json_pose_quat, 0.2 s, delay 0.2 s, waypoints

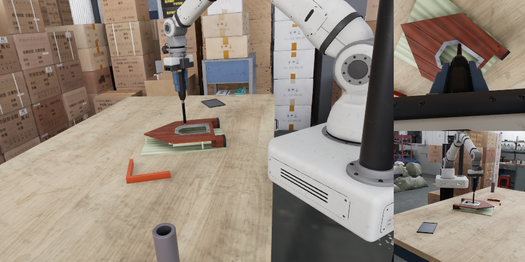R 685 188 202, 0 0 -100, 28 -96 0, 30. Base. Camera -352 619 427, 85 -40 -34, -45 -89 -8
{"arm": {"position": [0.685, 0.188, 0.202], "rotation": [0.000, -0.990, -0.141, 0.000], "gripper": 0.030}, "base": [0.000, 0.000, 0.000]}

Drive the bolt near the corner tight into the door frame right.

{"arm": {"position": [0.685, 0.188, 0.198], "gripper": 0.000}, "base": [0.000, 0.000, -0.001]}
